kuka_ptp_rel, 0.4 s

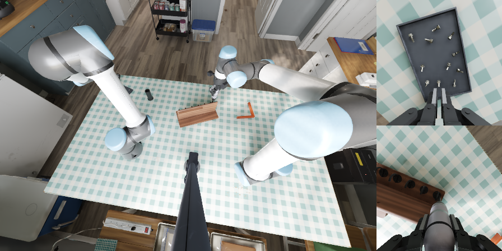R joints 23 9 107 116 90 -24, 482 -92 173, 1 1 -100, 73 -68 0, 35. L joints -43 23 112 138 91 14, 555 706 43, 3 4 -100, -84 55 0, 5. Camera -100 9 842, 42 6 -91, 15 -99 0

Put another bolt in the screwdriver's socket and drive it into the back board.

R: GRIP(26.3)
L: PTP_REL {A1 0.04, A2 0.42, A3 0.21, A4 0.64, A5 -0.01, A6 -0.21}
L: GRIP(7.7)
